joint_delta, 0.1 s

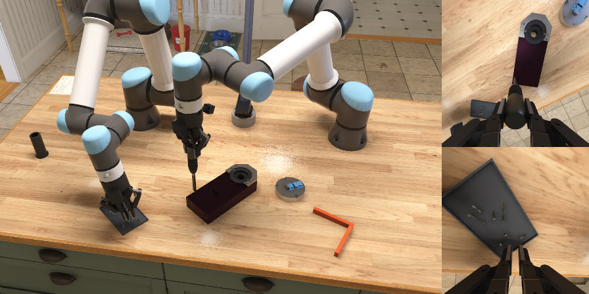R joints -6 20 116 140 78 -22, 605 -289 54, 8 20 -98, -29 94 17, 10. L joints 39 25 76 100 90 9, 488 -102 240, -1 0 -100, 50 87 0, 30. Camera 1408 142 1025, -76 -13 -64, -16 99 -1

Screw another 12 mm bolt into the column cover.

R508512534636544471500 L500500499499500500470
